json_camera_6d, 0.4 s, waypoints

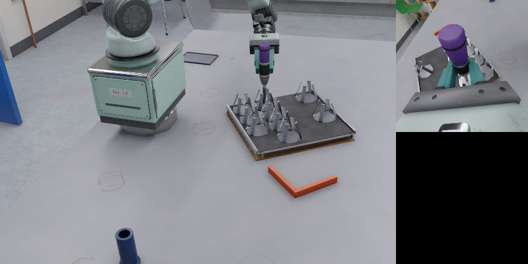R 210 -202 1535, -6 88 -47, -99 0 14, 32. Camera 812, -7 -85 -52
{"arm": {"position": [0.210, -0.202, 1.535], "rotation": [-0.120, -0.473, -0.873, -0.991, 0.002, 0.135], "gripper": 0.032}}

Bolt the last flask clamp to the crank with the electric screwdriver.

{"arm": {"position": [0.207, -0.224, 1.518], "rotation": [-0.120, -0.473, -0.873, -0.991, 0.001, 0.136], "gripper": 0.000}}
